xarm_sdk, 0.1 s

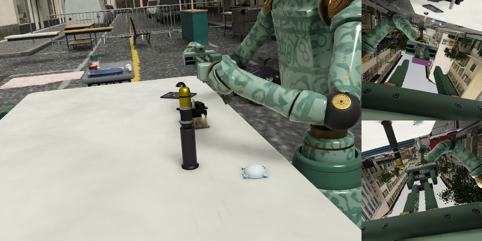R 437 -15 227, 0 100 -3, -100 0 0, 13. L 437 36 230, 1 -100 0, 100 1 0, 54. Base. Camera 678 1183 428, -11 -95 -31, -99 14 -8
right.set_servo_cartesian([437.1, -14.6, 226.6, -171.8, 88.2, -81.6])
right.set_gripper_position(99)
left.set_servo_cartesian([437.2, 35.6, 229.8, -67.1, 89.9, -156.7])
left.set_gripper_position(420)
base.move(0.0, 0.0, 0.0)

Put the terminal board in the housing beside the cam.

right.set_servo_cartesian([440.0, -30.6, 220.7, -178.2, 80.3, -88.0])
right.set_gripper_position(0)
left.set_servo_cartesian([439.3, 61.5, 229.2, -180.5, 85.8, 89.8])
